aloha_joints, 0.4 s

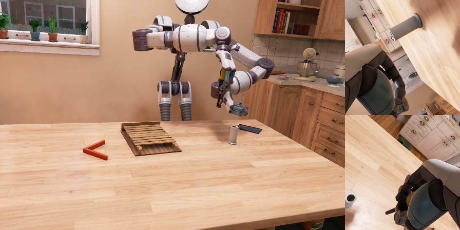R joints 105 28 -80 88 54 -89 58, 835 -59 306, -12 -14 -98, 99 -6 -12, 20, tips 22 38 153, 34 78 155, 8 80 154. L joints 86 36 -98 107 -13 -88 14, 769 162 145, 58 79 -19, -78 61 15, 0, tips 24 -49 132, 28 -65 136, 8 -56 78. Torso joints 489. Base. Camera 2050 -702 539, -91 30 -29, 29 96 8
[1.503, 0.624, -1.708, 1.865, -0.235, -1.538, 0.251, 0.00, 0.024, -0.049, 0.132, 0.028, -0.065, 0.136, 0.008, -0.056, 0.078, 1.836, 0.486, -1.393, 1.544, 0.935, -1.549, 1.018, 0.17, 0.022, 0.038, 0.153, 0.034, 0.078, 0.155, 0.008, 0.080, 0.154, 0.489, 0.000, 0.000, 0.000]

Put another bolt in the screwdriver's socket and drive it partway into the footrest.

[1.460, 0.660, -1.748, 1.856, -0.565, -1.427, 0.472, 0.00, 0.024, -0.053, 0.131, 0.029, -0.062, 0.134, 0.008, -0.056, 0.078, 1.850, 0.320, -1.388, 1.476, 0.928, -1.634, 1.190, 0.05, 0.022, 0.061, 0.145, 0.032, 0.069, 0.152, 0.008, 0.067, 0.149, 0.490, 0.000, 0.000, 0.000]
